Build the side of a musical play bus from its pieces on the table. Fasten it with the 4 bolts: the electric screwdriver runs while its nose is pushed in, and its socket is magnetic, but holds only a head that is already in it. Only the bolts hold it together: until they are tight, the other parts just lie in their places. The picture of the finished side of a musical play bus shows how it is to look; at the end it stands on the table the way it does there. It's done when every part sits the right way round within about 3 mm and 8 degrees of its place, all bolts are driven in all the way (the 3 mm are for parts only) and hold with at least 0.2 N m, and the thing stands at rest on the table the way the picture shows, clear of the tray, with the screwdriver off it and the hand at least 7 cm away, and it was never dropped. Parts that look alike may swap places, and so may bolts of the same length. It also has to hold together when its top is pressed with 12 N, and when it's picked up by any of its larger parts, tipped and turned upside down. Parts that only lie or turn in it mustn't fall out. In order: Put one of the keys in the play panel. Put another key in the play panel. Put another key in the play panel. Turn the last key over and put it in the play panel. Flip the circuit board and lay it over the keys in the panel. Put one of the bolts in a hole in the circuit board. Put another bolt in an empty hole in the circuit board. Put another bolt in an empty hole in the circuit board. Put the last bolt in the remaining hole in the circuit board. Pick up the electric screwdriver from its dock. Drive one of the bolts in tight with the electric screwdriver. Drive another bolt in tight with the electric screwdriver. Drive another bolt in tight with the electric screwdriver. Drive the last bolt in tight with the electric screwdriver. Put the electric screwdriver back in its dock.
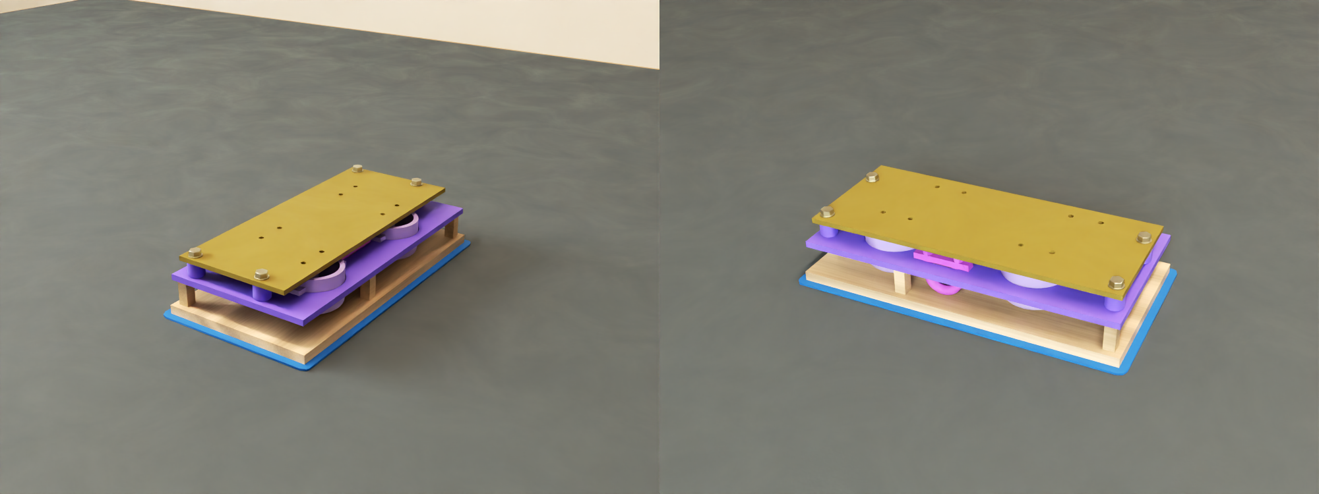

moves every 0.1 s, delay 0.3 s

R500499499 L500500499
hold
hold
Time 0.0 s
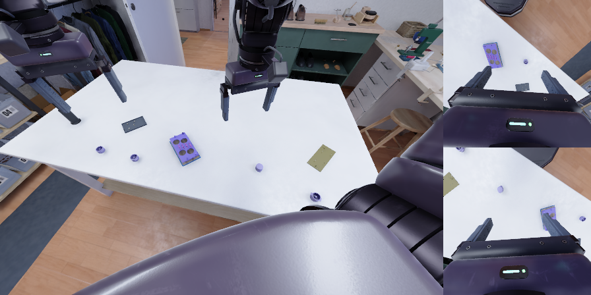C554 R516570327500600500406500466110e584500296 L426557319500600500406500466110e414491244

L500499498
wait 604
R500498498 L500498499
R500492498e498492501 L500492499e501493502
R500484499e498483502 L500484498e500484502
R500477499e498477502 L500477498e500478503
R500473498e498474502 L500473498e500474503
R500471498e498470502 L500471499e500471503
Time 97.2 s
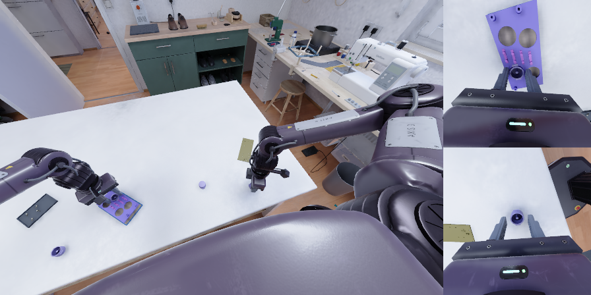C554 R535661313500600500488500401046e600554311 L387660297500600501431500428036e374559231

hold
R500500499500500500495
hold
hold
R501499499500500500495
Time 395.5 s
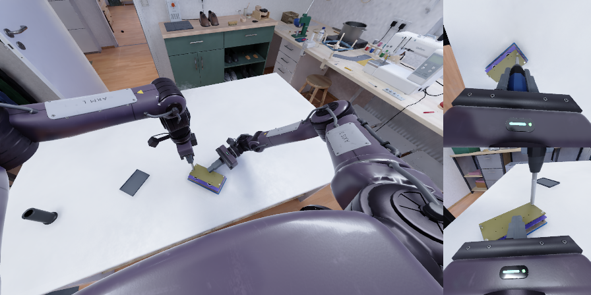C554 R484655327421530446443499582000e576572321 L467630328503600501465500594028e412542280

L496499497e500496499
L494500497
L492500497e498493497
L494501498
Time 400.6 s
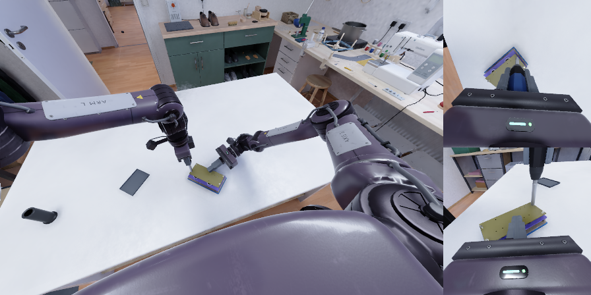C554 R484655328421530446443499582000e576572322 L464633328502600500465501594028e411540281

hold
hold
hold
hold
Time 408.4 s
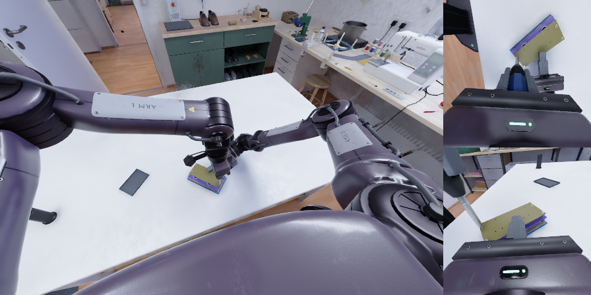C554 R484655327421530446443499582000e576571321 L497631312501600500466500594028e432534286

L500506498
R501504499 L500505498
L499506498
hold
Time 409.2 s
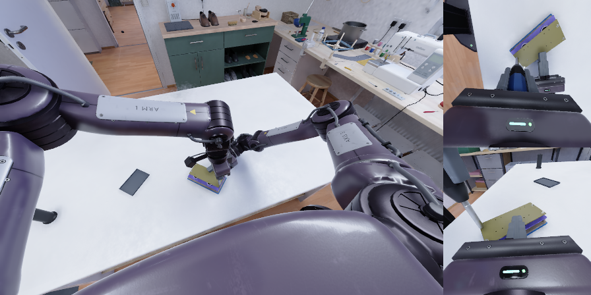C554 R484655327421530446443499582000e576572321 L497632312501600501466500594028e432535287

hold
hold
hold
hold
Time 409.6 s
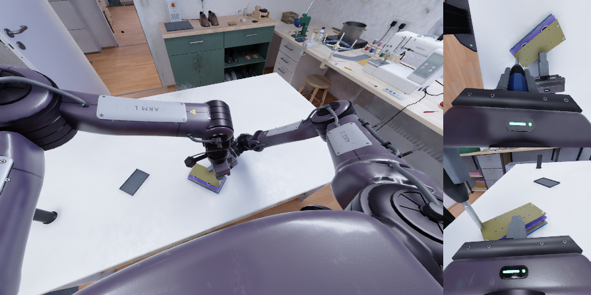C554 R484655328421530446443499582000e576572321 L497633312501600501466500594028e432535287

L500507498
hold
hold
hold
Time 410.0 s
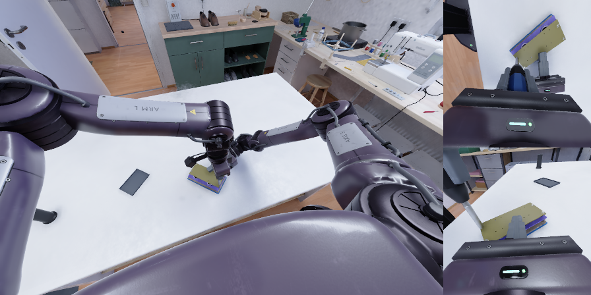C554 R484655328421530446443499582000e576572321 L497633312501600501466500594028e432535287

hold
hold
hold
L499507498
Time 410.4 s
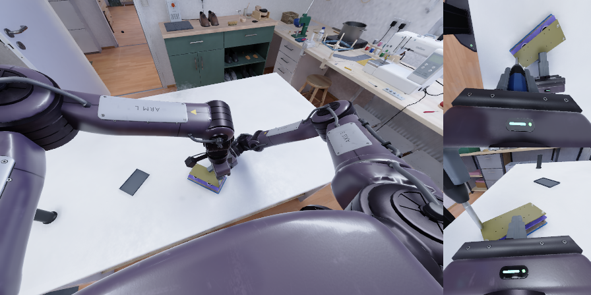C554 R484655328421530446443499582000e576572321 L497633312501600501466500594028e433535287

hold
hold
hold
hold
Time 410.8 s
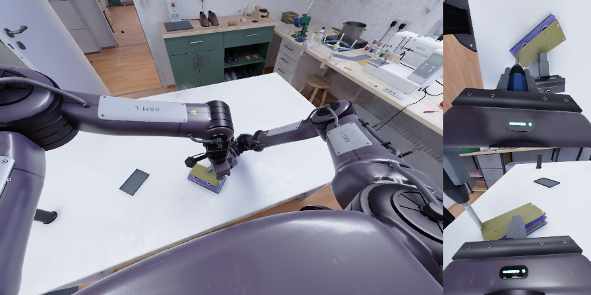C554 R484655328421530446443499582000e576572321 L497633312501600501466500594028e433535287

hold
hold
hold
L499507498
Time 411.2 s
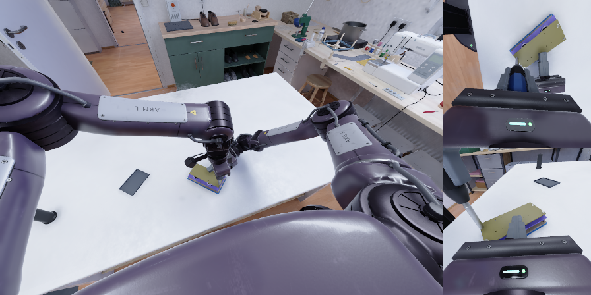C554 R484655328421530446443499582000e576572321 L497633312501600501466500594028e433535287

hold
hold
hold
hold
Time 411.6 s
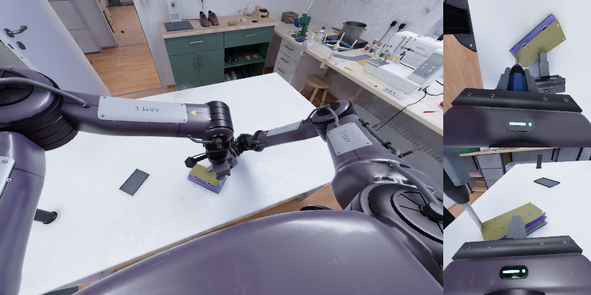C554 R484655328421530446443499582000e576572321 L497633312501600501466500594028e432535287

hold
L500507498
hold
hold
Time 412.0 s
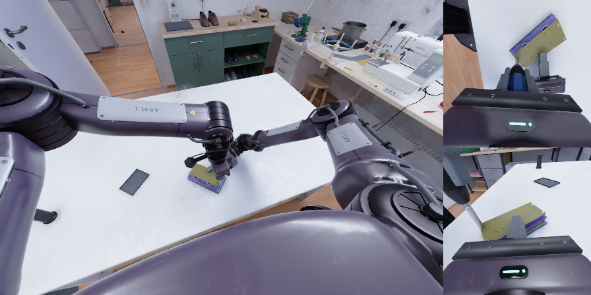C554 R484655328421530446443499582000e576572321 L497633312502600501466500594028e432535287

hold
hold
hold
hold
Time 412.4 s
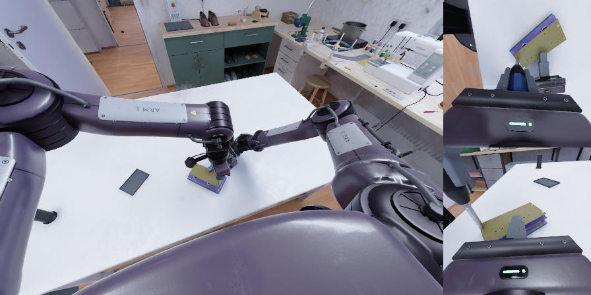C554 R484655328421530446443499582000e576572321 L497633312501600501465500594028e433536287

hold
hold
hold
hold
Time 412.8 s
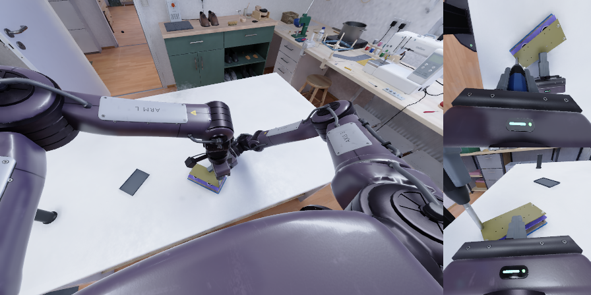C554 R484655328421530446443499582000e576572321 L497633312501600501466500594028e433535287

hold
hold
hold
hold
Le485575505
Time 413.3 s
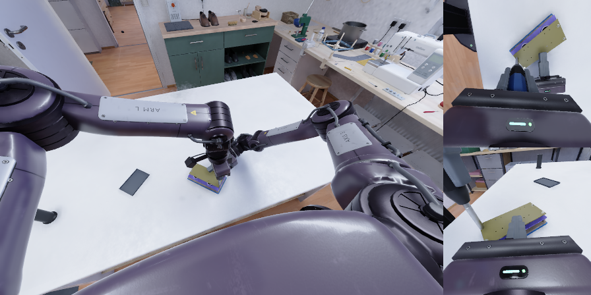C554 R484655328421530446443499582000e576572321 L497633312501600501466500594028e433535287

Re498500501
hold
hold
hold
hold
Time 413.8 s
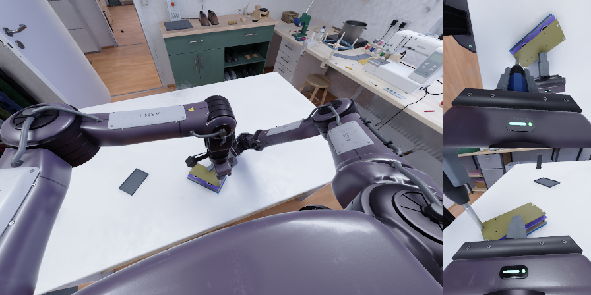C554 R484654328421530446444499583000e577571321 L497633312500600501466499594028e430551288

L500503499
L501496500e502492500
L503487503e506480500
L507483511e512472500
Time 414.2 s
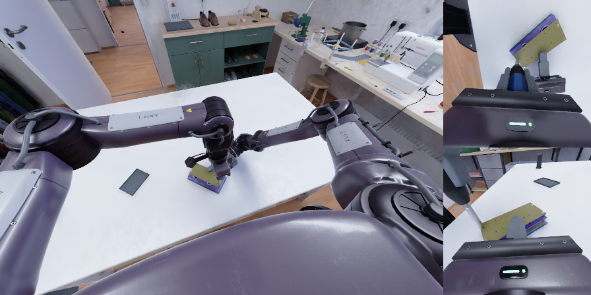C554 R484654327421530446443499582000e576571322 L497633312501600501466500594028e429552288

L512483517500500499500e520470500
L515492522e528475501
L513502520e528485500
L507504511500500500500
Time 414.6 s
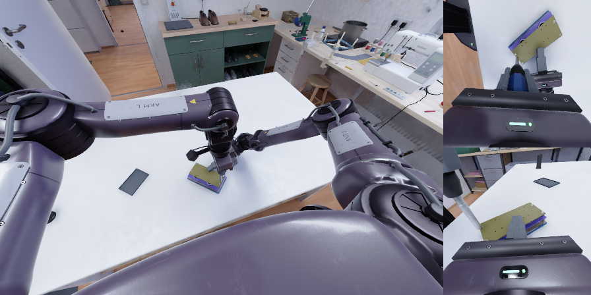C554 R484654327421530446443499582000e577571321 L500627316501600500466500594028e432544288

L501503502e507498500
L499501499
hold
hold
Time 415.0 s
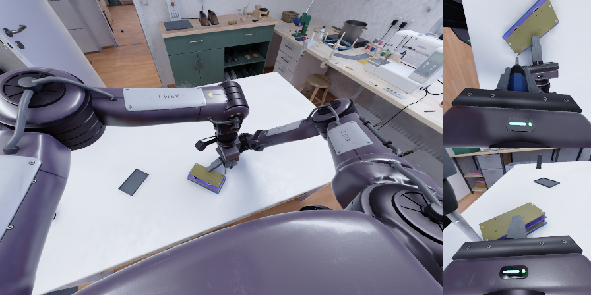C554 R484654327421529446443499582000e576571321 L504628322501600499466501594028e441537288

hold
hold
hold
hold
hold
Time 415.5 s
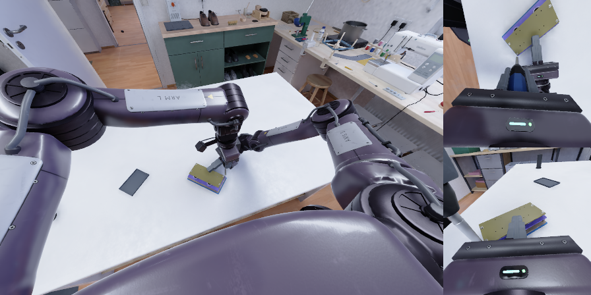C554 R484654327421530446443499582000e576571321 L504629323501600499466501594028e442537288

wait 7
L498499498
L497500497
L495500496
L492501495
L493502496
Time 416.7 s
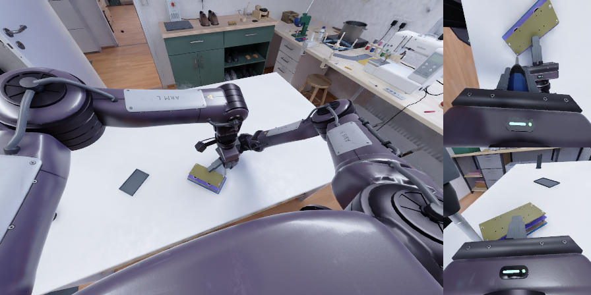C554 R484654327421529446443499582000e576571321 L504629322501600499466501594028e441537288

L496502497
hold
hold
hold
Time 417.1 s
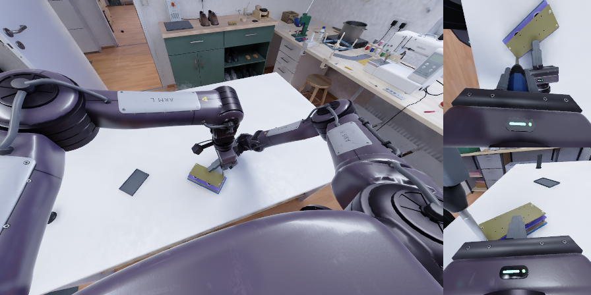C554 R484654327421530446443499582000e576571321 L501630321501600499466501594028e439537288

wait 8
L499500499
L499502499
L500504500
L500506499
L500506499
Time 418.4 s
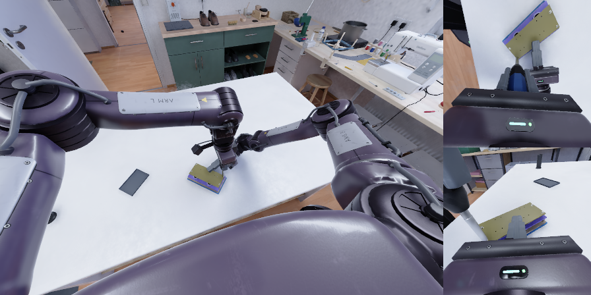C554 R484654327421529446443499582000e576571321 L501631321501600499466501594028e439537288

L500505499
L500505498
L499505498
L499505498
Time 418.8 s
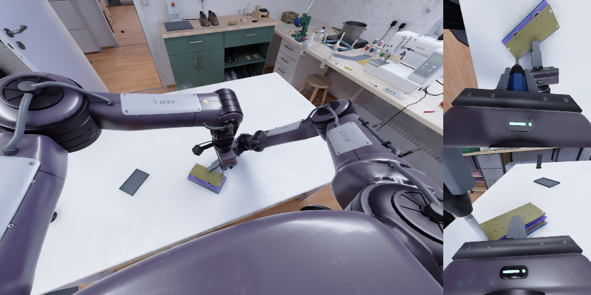C554 R484654327421530446443499582000e576571321 L501632322501600499465501594028e439538288

L499505498
L499506498
hold
L500506498
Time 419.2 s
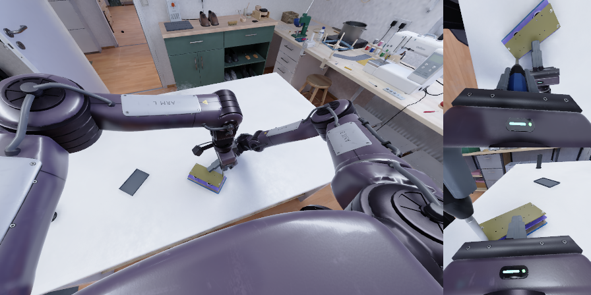C554 R484654327421530446443499582000e576571321 L501632322501600500466501594028e439539288

L500507498
hold
hold
hold
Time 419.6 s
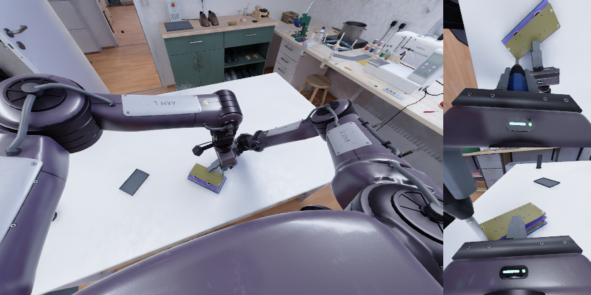C554 R484654327421530446443499582000e576571322 L501632322501600500465501594028e439539289

hold
hold
hold
hold
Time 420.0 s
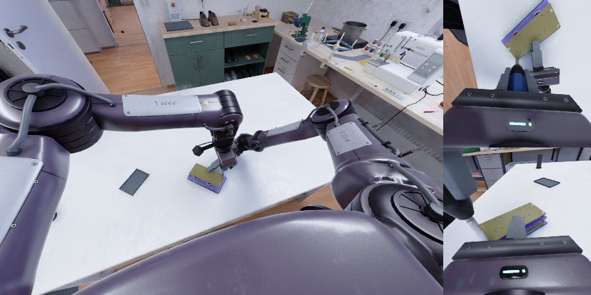C554 R484654328421530446443499582000e576571322 L501633322501600500465501594028e439539289

hold
L499507498
hold
hold
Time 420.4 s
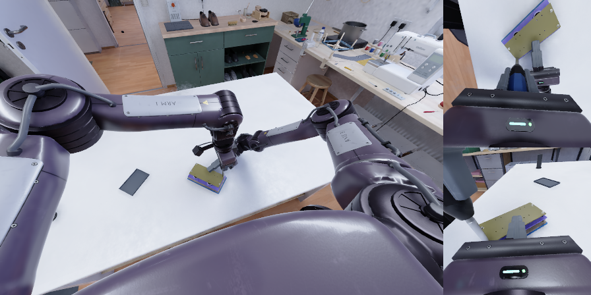C554 R484654327421530446443499582000e576571322 L501633322501600500465501594028e439539289

hold
hold
hold
hold
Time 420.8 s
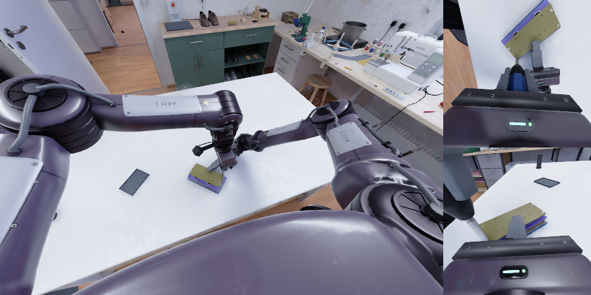C554 R484654328421530446443499582000e576571322 L501633322501600500465501594028e439539289

L500507498
hold
hold
hold
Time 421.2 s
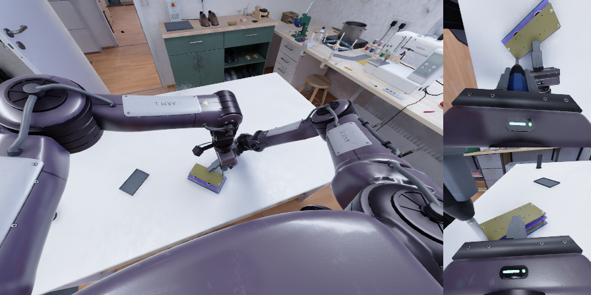C554 R484654327421530446443499582000e576571322 L501633322501600500465501594028e439539289

L499507498
hold
hold
hold
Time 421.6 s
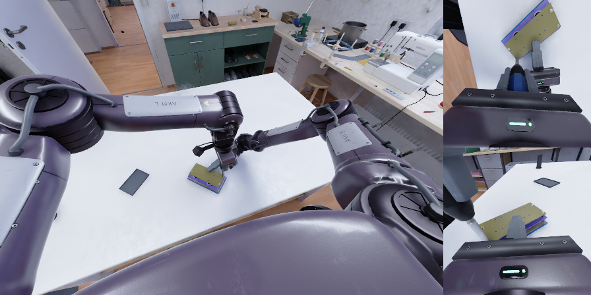C554 R484654328421530446443499582000e576571322 L501633322501600500465501594028e439539289

hold
hold
hold
hold
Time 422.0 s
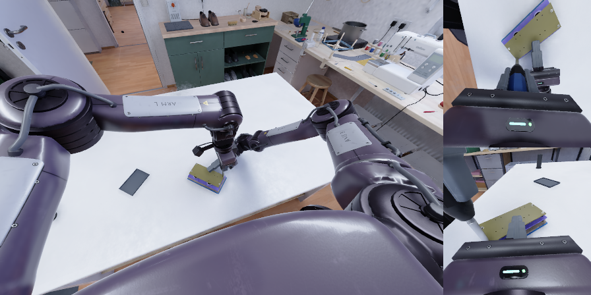C554 R484654328421530446443499582000e576571322 L501633322501600500465501594028e439539289

hold
hold
hold
L499508498
L499507498
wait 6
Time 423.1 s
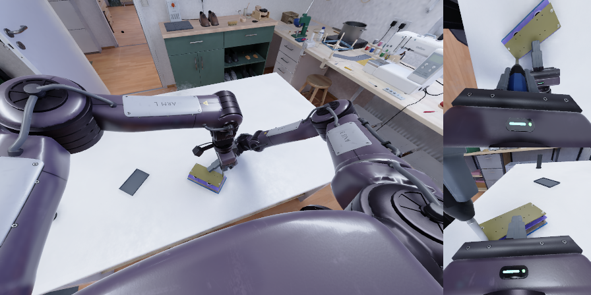C554 R484654328421530446443499582000e576571322 L501633322501600500465501594028e439539289

hold
Le490560504
Re499500500
Le494522500
R501503499
R501504498
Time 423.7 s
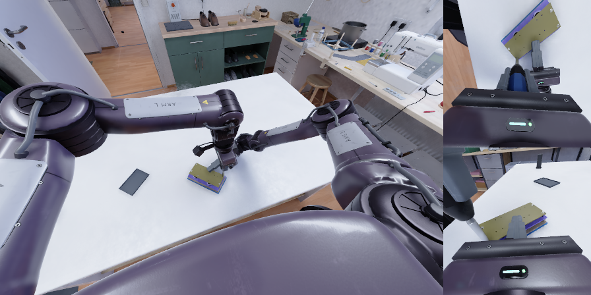C554 R484653328421530446443499582000e576570322 L502632322500600500466499594028e438547290

L500504498
L500498498e501491500
L500490497e501481500
L501484496e501478499
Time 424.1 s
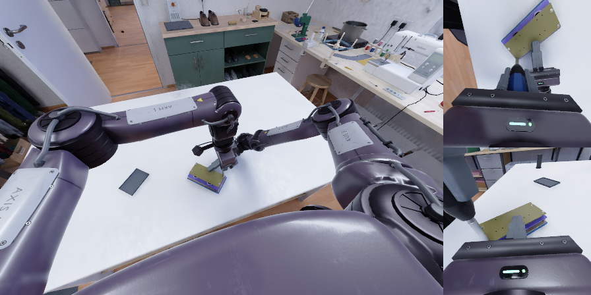C554 R484654328421530446443499582000e576571322 L501632322501600500466501594028e436553290

L501482496e502479499
L500487497e502485499
R501503499 L500491499
hold
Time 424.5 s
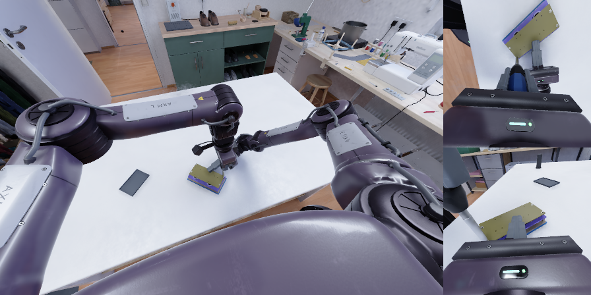C554 R484655327421529446443499582000e576571321 L502629321502600500465501594028e437547288

R501504499
hold
hold
hold
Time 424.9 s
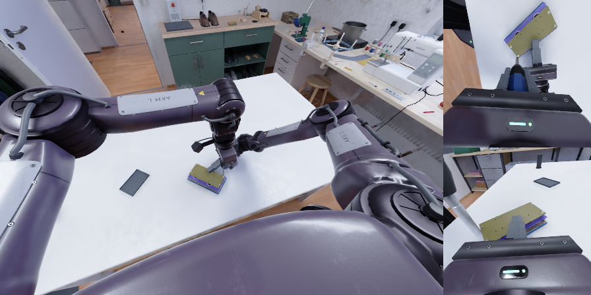C554 R484655327421530446443499582000e576572321 L502626321501600499466501594028e437543288

hold
R501501499 L495498497e497494498
R501495500 L489498495e492488497
R503486502 L477497492e481481494
R506478505501500499540 L464494489e471472488
R516475510 L454494487e464475484
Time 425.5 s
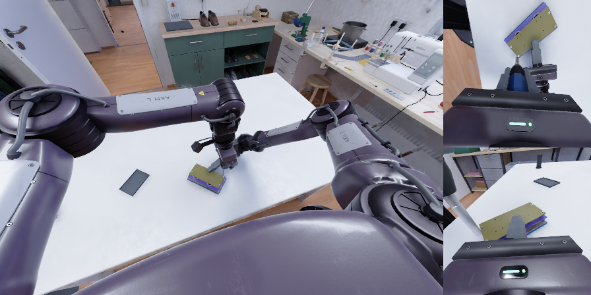C554 R484654327421530446443499582000e576571321 L501626320501600499466501594028e436541288

R526472517500500500500 L451493487
R531473520 L450495488
R530474519 L448498488e459496479
R526476516 L449497488
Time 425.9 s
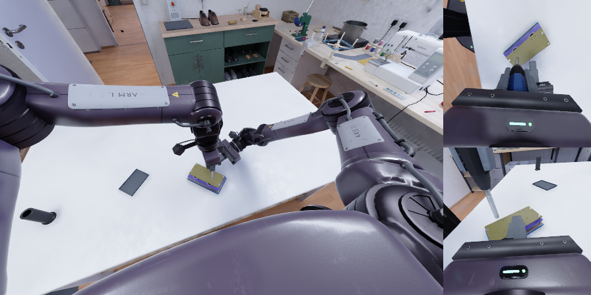C554 R488646330421531447444500583000e581564320 L487624316501600500466501594028e424531283

R522480513 L451495488
R516484509 L451495487
R511488505 L450495487e469496469
R506493502 L448496487
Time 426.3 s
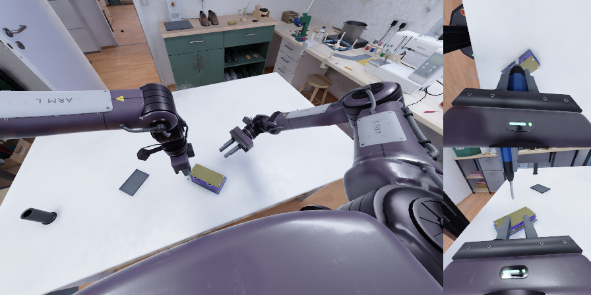C554 R501635339421531447444500583034e588557318 L465623311502600500466501594028e405529272

L447498486
L448498486
L450496488e480502466
L451495488
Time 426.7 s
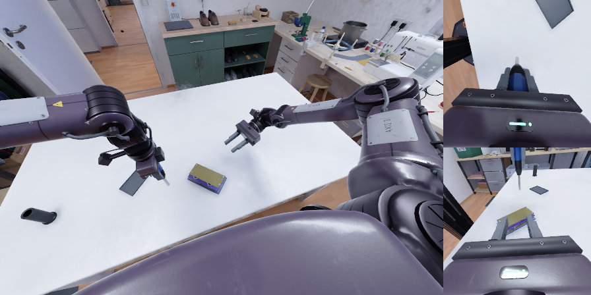C554 R507630343421531447444500583040e591554316 L442621306502600500466501594028e390528258

L451495488
L451495488
L450494488e491504472
L450495488
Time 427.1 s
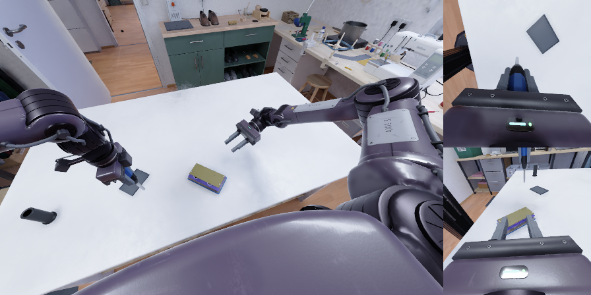C554 R507630343421531446444500583040e592554316 L420620300502600500466501594028e380529241

L450496487
L450497487
L451495488e497504483
L452495488500500501500
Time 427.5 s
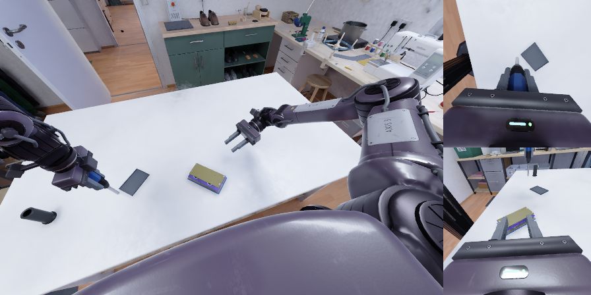C554 R507630343421531446444500583040e592554317 L398618295502600500466501594028e375532226

L451496489
L451497489
L451496490e500498499
L451496489
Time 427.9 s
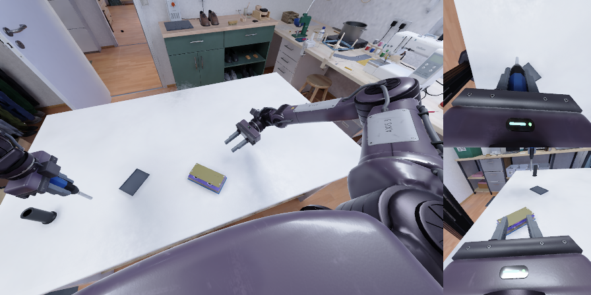C554 R507629343421531447444500583040e592554317 L376617290502600500466501594028e374536217

L450495488e501495506
L450496487
L451496488501500501500
L458498488
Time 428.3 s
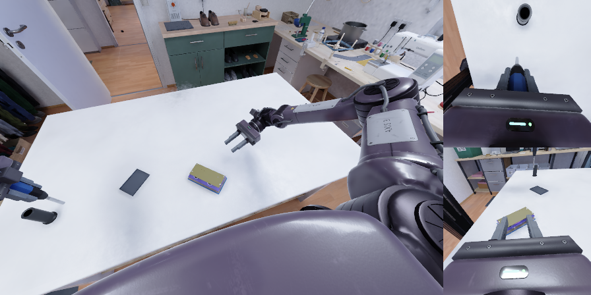C554 R507630343421531447444500583040e592554317 L353616285502600500466501594028e373537215

L467499490
L480500494
L493501497
L501501499
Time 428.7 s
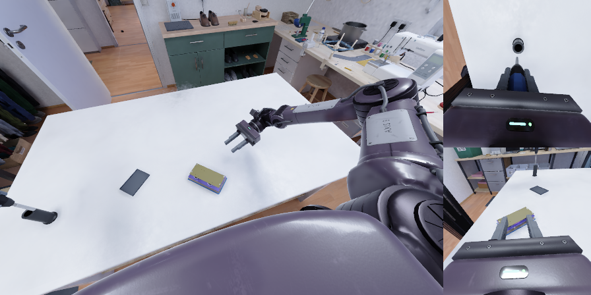C554 R507630343421531447444500583040e592554317 L332616279502600501466500594028e374537219

L502499499500500501500
L502498499
hold
hold
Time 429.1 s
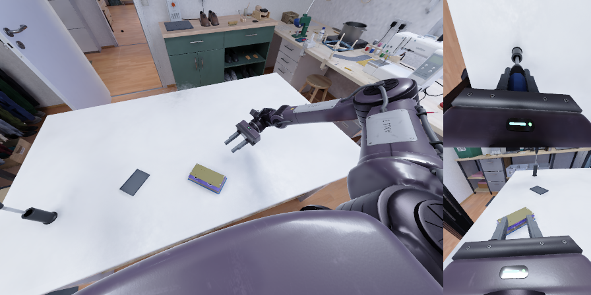C554 R507630343421531447444500583040e592554317 L326617277501600500466500594028e374537222

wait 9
L503501499
L504505500
L504513500
L504522499
